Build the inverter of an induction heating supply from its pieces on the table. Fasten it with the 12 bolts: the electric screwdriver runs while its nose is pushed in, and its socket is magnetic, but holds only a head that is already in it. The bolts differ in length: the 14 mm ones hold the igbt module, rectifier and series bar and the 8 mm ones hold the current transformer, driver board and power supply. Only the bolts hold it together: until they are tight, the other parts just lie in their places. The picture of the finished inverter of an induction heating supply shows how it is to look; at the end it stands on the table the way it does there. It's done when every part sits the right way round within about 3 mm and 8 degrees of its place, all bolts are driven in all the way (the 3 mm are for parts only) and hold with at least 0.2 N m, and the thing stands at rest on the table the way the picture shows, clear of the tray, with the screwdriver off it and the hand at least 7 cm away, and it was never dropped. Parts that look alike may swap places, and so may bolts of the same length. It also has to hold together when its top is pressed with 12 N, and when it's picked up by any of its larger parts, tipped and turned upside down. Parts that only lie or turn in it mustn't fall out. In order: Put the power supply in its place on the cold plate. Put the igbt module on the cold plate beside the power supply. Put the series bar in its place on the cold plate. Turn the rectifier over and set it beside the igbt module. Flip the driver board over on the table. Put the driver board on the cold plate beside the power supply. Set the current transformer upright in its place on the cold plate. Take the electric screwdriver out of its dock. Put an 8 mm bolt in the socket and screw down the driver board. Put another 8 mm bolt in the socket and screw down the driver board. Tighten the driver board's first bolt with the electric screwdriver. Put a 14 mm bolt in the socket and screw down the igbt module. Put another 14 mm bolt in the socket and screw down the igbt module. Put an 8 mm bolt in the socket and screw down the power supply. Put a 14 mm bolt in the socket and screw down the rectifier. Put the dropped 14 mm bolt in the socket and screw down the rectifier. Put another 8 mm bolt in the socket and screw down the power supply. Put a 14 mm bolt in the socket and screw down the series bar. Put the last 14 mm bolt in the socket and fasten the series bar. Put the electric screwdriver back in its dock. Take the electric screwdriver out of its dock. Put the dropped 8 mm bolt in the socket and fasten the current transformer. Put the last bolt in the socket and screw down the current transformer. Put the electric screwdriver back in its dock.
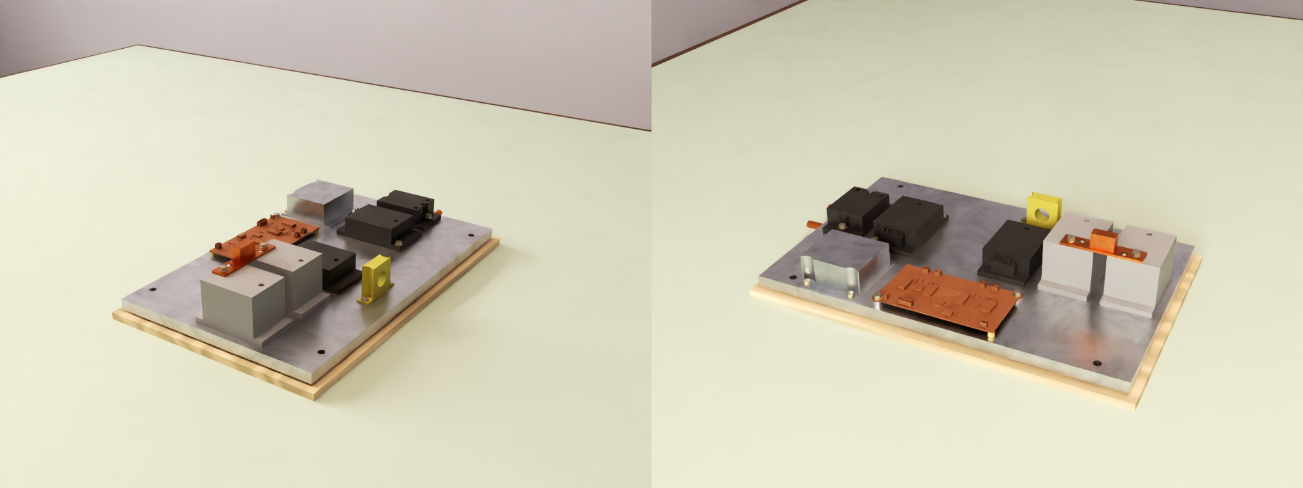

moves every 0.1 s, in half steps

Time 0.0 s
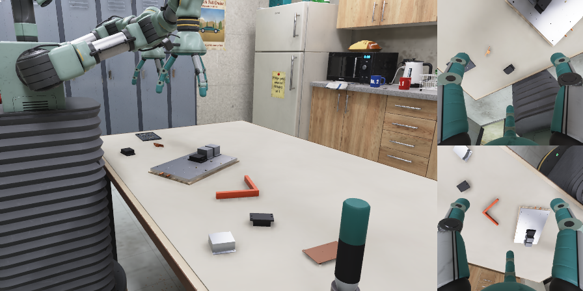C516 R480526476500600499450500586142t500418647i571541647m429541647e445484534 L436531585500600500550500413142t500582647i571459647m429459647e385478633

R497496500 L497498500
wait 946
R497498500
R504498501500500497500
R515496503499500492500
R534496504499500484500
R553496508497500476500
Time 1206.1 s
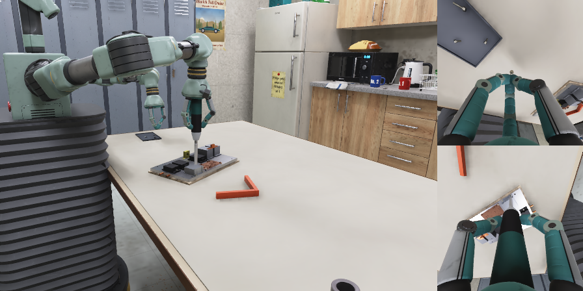C516 R482558513497600505401496513026t500478645i523513645m491510644e448504449 L427588635513597478598491520000t500504646i504498646m494496646e354532675

L512488459500590468500
L512490459503590468500
L513490460504590466500
L513490460502588465500
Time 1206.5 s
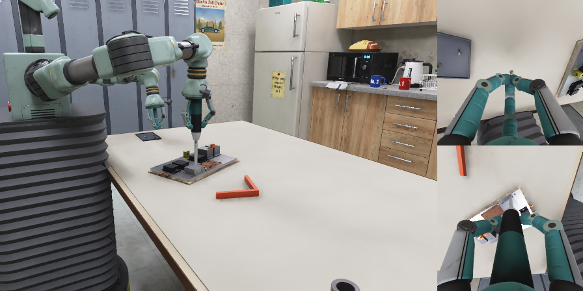C516 R482558513497600505401496513026t500478645i523513646m491510643e448504449 L430586628517594471593475472000t500504646i504498646m494496646e356532675

L513490460504588463500
L512492459505588462500
L512492462506586460500
L510492461507586459500
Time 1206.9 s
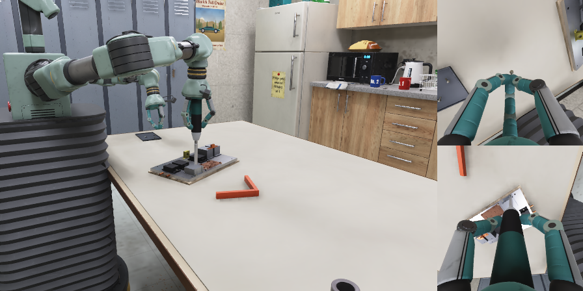C516 R482558513497600505401496513026t500478645i523513646m491510643e448504449 L432585622520592466567462436000t500504646i504498646m494496646e357532674

L512490462508584457500
L513490460509584455500
L513490460509582455500
L514490463509580455500
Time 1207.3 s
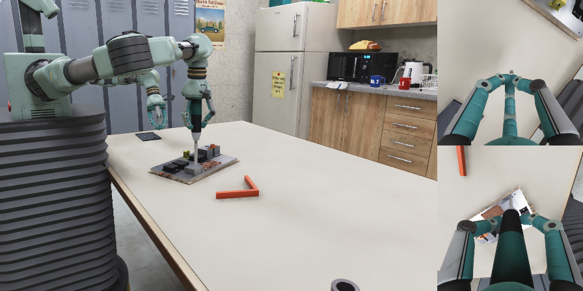C516 R482558513497600505401496513026t500478645i523513646m491510643e448504449 L434584616523588460521455413000t500504646i504498646m494496646e359533673

L511490466510572458500
L509492470509562462500
Rt500529483 L507492476507550469500
L504494481504538476500
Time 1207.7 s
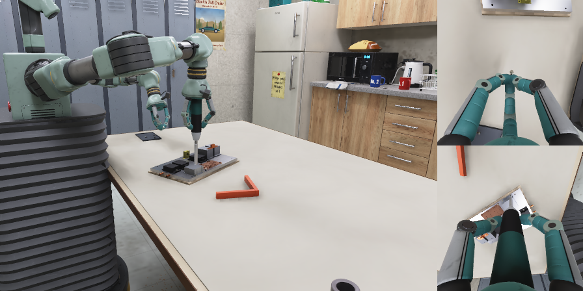C516 R482558513497600505401496513026t500478645i523513646m491510643e448504449 L437583610526585454473461412000t500504646i504498646m494496646e360534672

L501494488503524485500
L499496494501514491500
hold
hold
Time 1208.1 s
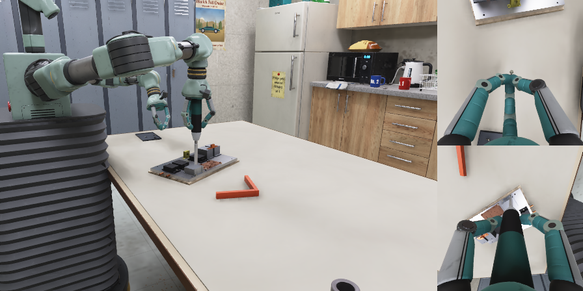C516 R482558513497600505401496513026t500478645i523513646m491510643e448504449 L438582608527584453461464415000t500504646i504498646m494496646e361534672

hold
Rm529481473
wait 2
Ri463477473
hold
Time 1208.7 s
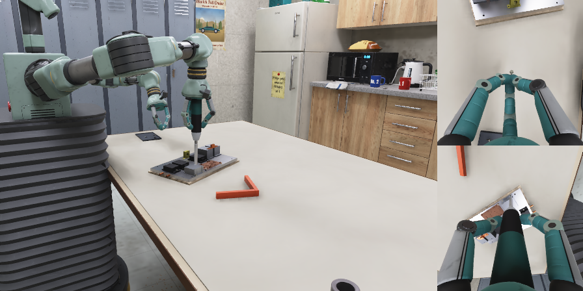C516 R482558513497600505401496513026t500478645i523513646m491510643e448504449 L438582608527584452461464415000t500504646i504498646m494496646e361534672

hold
hold
hold
hold
hold
hold
hold
hold
hold
hold
hold
hold
hold
hold
Rm529480473
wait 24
Ri464476474
R497492500
R497488500
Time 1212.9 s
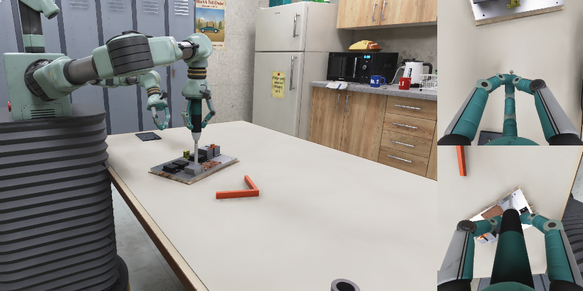C516 R482558512497600505401496513026t500478645i524512646m492510643e448504449 L438582608527584452461464415000t500504646i504498646m494496646e361534672

R497482505i463477473
R494474513502502501500
R488470524506504502500
R481466541509504504500e508484523
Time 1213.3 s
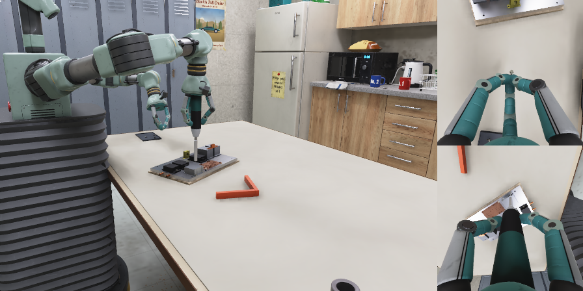C516 R481555515496600507401495514026t500478645i524512646m492510643e448503450 L438582608527584452461464415000t500504646i504498646m494496646e361534672

R473466559513506506500
R465470581516506509500i462478473
R458474598519508511500
R450480609522510513500
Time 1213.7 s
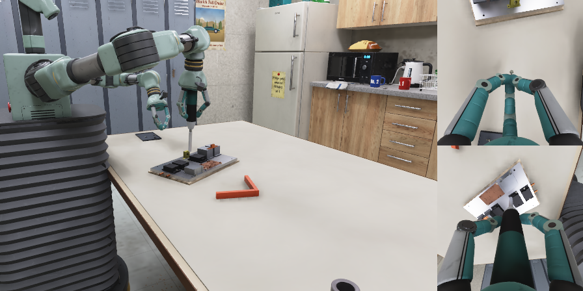C516 R477552525492599515402490517026t500478645i524512646m492510643e450501454 L438582608527584452461464415000t500504646i504498646m494496646e361534672

R448484615524510514500
R446484619526510516500m528480473
R447484621526510516500
R447486621525510517500e528512561
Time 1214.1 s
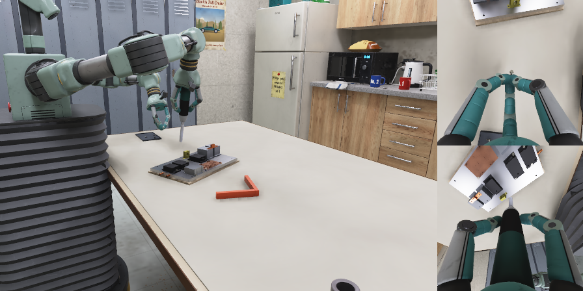C516 R468550547485594530405478520026t500478645i524512646m492510643e454503462 L438582608527584452461464415000t500504646i504498646m494496646e361534672

R447486621525510517500
R447488621525510517500
R448486620525510517500
R449486618523510516500m527479474
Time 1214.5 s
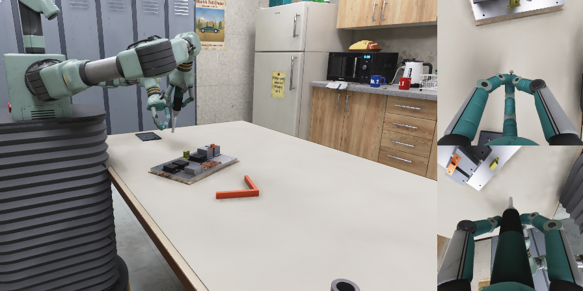C516 R460548566478588542408467522026t500478645i524512646m492510643e458505472 L438582608527584452461464415000t500504646i504498646m494496646e361534672

R452486610523510516500
R457488597520508514500
R465490578516506511500
R474492558511504508500
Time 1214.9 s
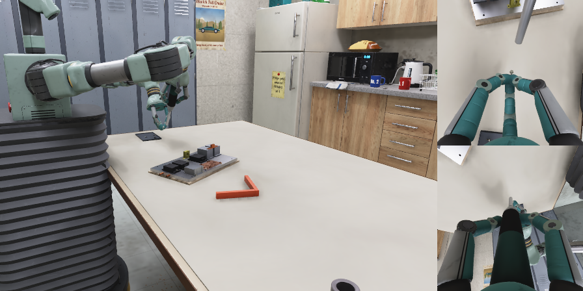C516 R454547582474581552412458522026t500478645i524512646m492510643e461509481 L438582608527584452461464415000t500504646i504498646m494496646e361534672

R481494538508504506500
R488494521505502503500
hold
hold
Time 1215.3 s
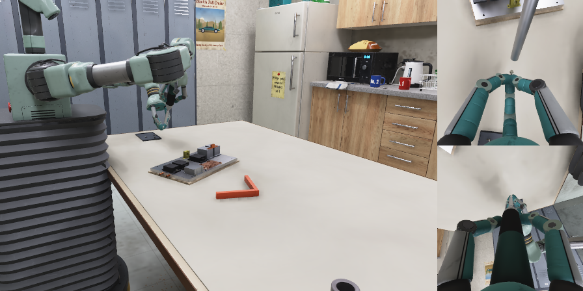C516 R452546586472579554413455522026t500478645i524512646m492510643e462510484 L438582608527584452461464415000t500504646i504498646m494496646e361534672

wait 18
Ri462479473
hold
hold
Ri462478473
hold
Rm527479474
hold
hold
hold
hold
hold
hold
hold
hold
hold
hold
hold
hold
hold
hold
hold
hold
hold
Rm526478474
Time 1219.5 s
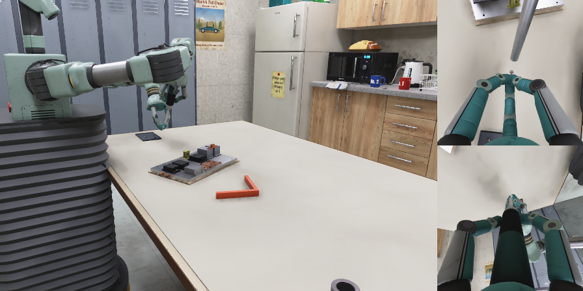C516 R452546586472579554413455521025t500478645i524512646m491510643e462510484 L438582608527584452461464415000t500504646i504498646m494496646e361534672

hold
hold
Rm527479474
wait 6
L500494497
L503488492
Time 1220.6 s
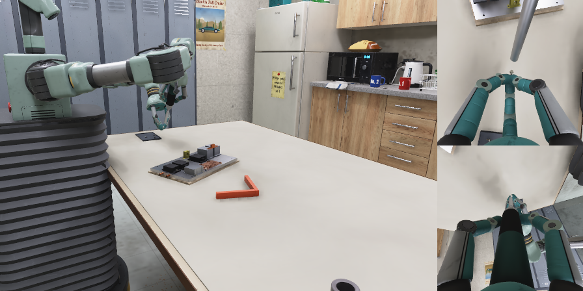C516 R452546586472579554413455521025t500478645i523512646m491510643e462510484 L438582608527584452461464415000t500504646i504498646m494496646e361534672

L506480487
L509474484
L508474486
L506478487
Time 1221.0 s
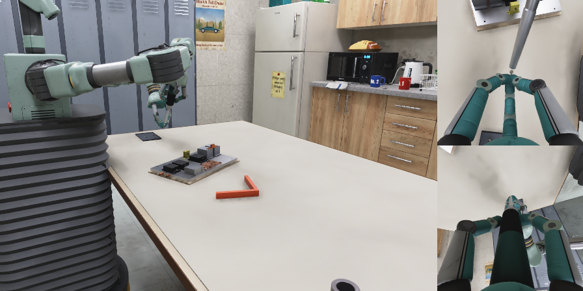C516 R452546586472579554413455521025t500478645i523512646m491510643e462510484 L439579606527584452461464415000t500504646i504498646m494496646e363533671

L503484492
L501488496
hold
hold
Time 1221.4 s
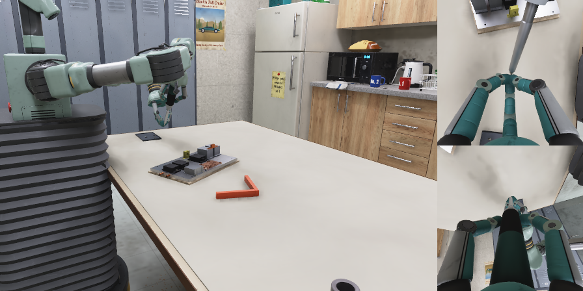C516 R452546586472579554413455521025t500478645i523512646m491510643e462510484 L440577606527584452461464415000t500504646i504498646m494496646e364532671

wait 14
L497496498
hold
L500494497
L500494497
L500494497
L500494497
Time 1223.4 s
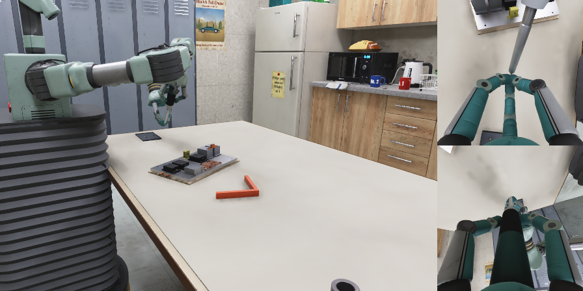C516 R452546586472579554413455521025t500478645i523512646m491510643e462510484 L440577605527584452461464415000t500504646i504498646m494496646e364531670

hold
hold
hold
L497496500
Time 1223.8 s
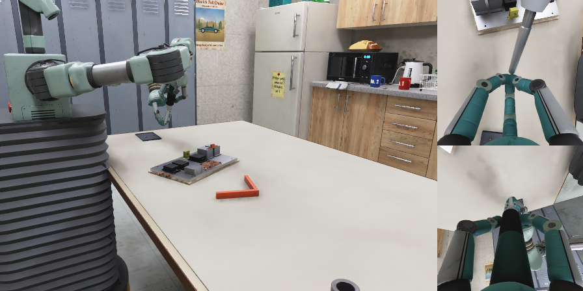C516 R452546586472579554413455521025t500478645i523512646m491510643e462510484 L440576605527584452461464415000t500504646i504498646m494496646e364531670

L496496499
hold
L495498497
L498498496
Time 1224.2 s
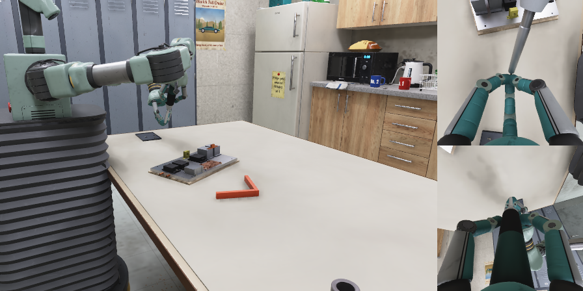C516 R452546586472579554413455521025t500478645i523512646m491510643e462510484 L440576605527584452461464415000t500504646i504498646m494496646e364531670

L500500497
L501498498
hold
Ri463477473 L499496502
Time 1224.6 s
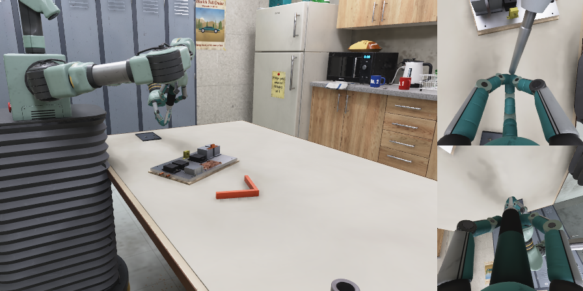C516 R452546586472579554413455521025t500477645i523512646m491510643e462510484 L440577605527584452461464415000t500504646i504498646m494496646e365531670

hold
L494494501
L494496498
hold
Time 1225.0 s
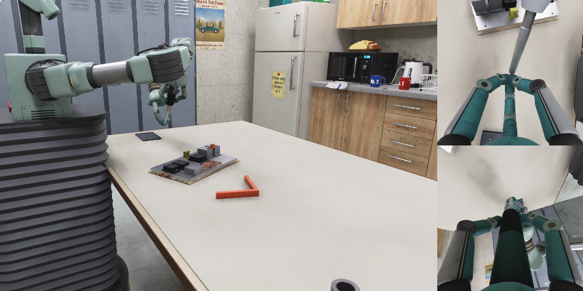C516 R452546586472579554413455521025t500478645i524512646m491510643e462510484 L440576605527584452461464415000t500504646i504498646m494496646e364531670

L496498495
L498500496
L500498497
Rm526479475 L500496500
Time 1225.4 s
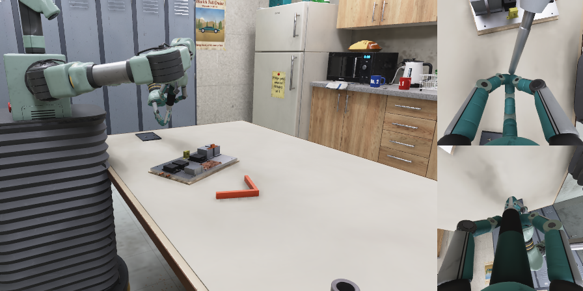C516 R452546586472579554413455521025t500477645i524512646m491510643e462510484 L440576605527584452461464415000t500504646i504498646m494496646e365531670

hold
L498494499
hold
hold
L496500502
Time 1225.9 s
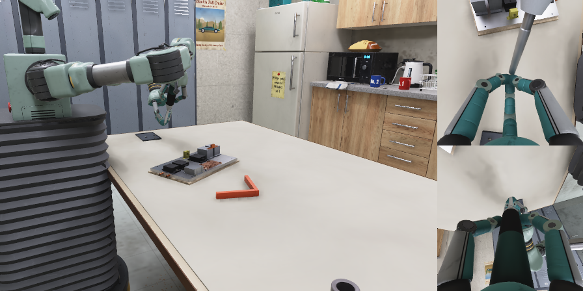C516 R452546586472579554413455521025t500477645i524512646m491510643e462510484 L440576605527584452461464415000t500504646i504498646m494496646e365531670

L495504504
L493510507
L490514510
L486522520
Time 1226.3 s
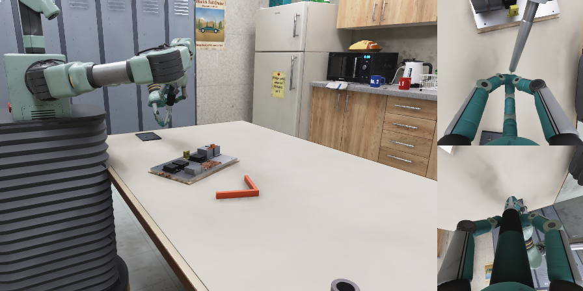C516 R452546586472579554413455521025t500477645i524512646m491510643e462510484 L439578606527584452461464415000t500504646i504498646m494496646e364532671

L482528529
L479532537
L479530537
L485520528
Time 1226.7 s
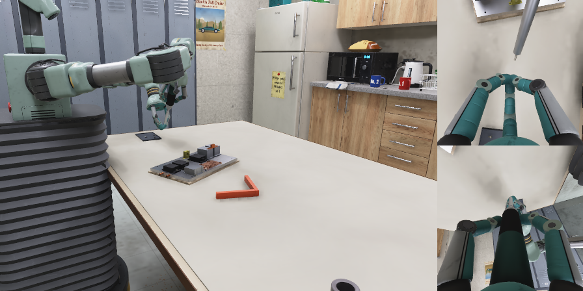C516 R452546586472579554413455521025t500477645i524512646m491510643e462510484 L437582611527584452461464415000t500504646i504498646m494496646e359534673

hold
hold
L497498500
hold
hold
